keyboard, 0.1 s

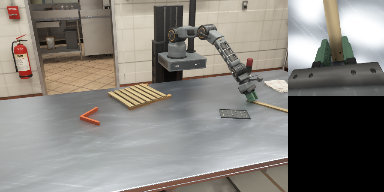R 628 615 1354, 41 81 -41, -70 0 -71, 26. Base. Camera 638, -1 40 92, 100 2 0

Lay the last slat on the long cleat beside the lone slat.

> r5 x26
